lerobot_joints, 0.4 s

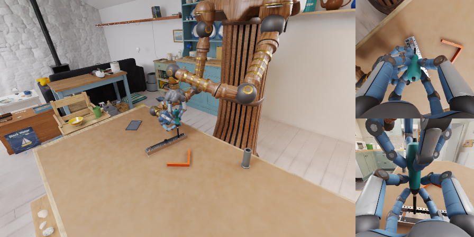R joints 22 6 -8 77 90 -100 37, 579 -91 136, 9 100 0, 71 -6 -70, 37, tips 0 -34 174, 30 3 172, 5 23 170, -25 -6 172. L joints 14 49 -74 100 50 -108 -7, 580 -87 209, 0 -1 -100, -19 98 -1, 29, tips 0 23 178, 25 0 178, 1 -26 178, -24 -1 178. Torso joints 454. Base. Camera 1251 656 737, -59 -64 -49, -71 70 -7
{"right_j1.pos": 22.3, "right_j2.pos": 5.5, "right_j3.pos": -7.8, "right_j4.pos": 77.2, "right_j5.pos": 89.6, "right_j6.pos": -99.5, "right_j7.pos": 37.2, "right_grip.pos": 19, "right_thumb_x.pos": 0.0, "right_thumb_y.pos": -34.1, "right_thumb_z.pos": 174.1, "right_index_x.pos": 30.4, "right_index_y.pos": 2.8, "right_index_z.pos": 171.9, "right_middle_x.pos": 5.5, "right_middle_y.pos": 23.0, "right_middle_z.pos": 169.6, "right_ring_x.pos": -24.5, "right_ring_y.pos": -5.6, "right_ring_z.pos": 171.5, "left_j1.pos": 14.3, "left_j2.pos": 48.9, "left_j3.pos": -73.6, "left_j4.pos": 99.6, "left_j5.pos": 49.9, "left_j6.pos": -108.3, "left_j7.pos": -6.6, "left_grip.pos": 15, "left_thumb_x.pos": 0.0, "left_thumb_y.pos": 22.8, "left_thumb_z.pos": 177.9, "left_index_x.pos": 25.4, "left_index_y.pos": 0.0, "left_index_z.pos": 178.0, "left_middle_x.pos": 0.7, "left_middle_y.pos": -26.2, "left_middle_z.pos": 177.6, "left_ring_x.pos": -23.7, "left_ring_y.pos": -0.7, "left_ring_z.pos": 178.0, "t1.pos": 454.2, "forward.pos": 0.0, "left.pos": 0.0, "turn_left.pos": 0.0}

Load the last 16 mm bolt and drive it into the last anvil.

{"right_j1.pos": 22.3, "right_j2.pos": 5.5, "right_j3.pos": -7.8, "right_j4.pos": 77.1, "right_j5.pos": 89.6, "right_j6.pos": -99.5, "right_j7.pos": 37.4, "right_grip.pos": 22, "right_thumb_x.pos": 0.0, "right_thumb_y.pos": -36.1, "right_thumb_z.pos": 174.1, "right_index_x.pos": 31.4, "right_index_y.pos": 2.8, "right_index_z.pos": 171.9, "right_middle_x.pos": 2.9, "right_middle_y.pos": 26.9, "right_middle_z.pos": 169.7, "right_ring_x.pos": -28.4, "right_ring_y.pos": -5.0, "right_ring_z.pos": 171.5, "left_j1.pos": 14.3, "left_j2.pos": 48.9, "left_j3.pos": -73.6, "left_j4.pos": 99.8, "left_j5.pos": 49.9, "left_j6.pos": -108.3, "left_j7.pos": -6.6, "left_grip.pos": 8, "left_thumb_x.pos": 0.0, "left_thumb_y.pos": -7.3, "left_thumb_z.pos": 158.0, "left_index_x.pos": -17.5, "left_index_y.pos": -0.1, "left_index_z.pos": 147.0, "left_middle_x.pos": -0.4, "left_middle_y.pos": 14.8, "left_middle_z.pos": 147.7, "left_ring_x.pos": 18.1, "left_ring_y.pos": 1.2, "left_ring_z.pos": 146.2, "t1.pos": 454.1, "forward.pos": 0.0, "left.pos": 0.0, "turn_left.pos": 0.0}
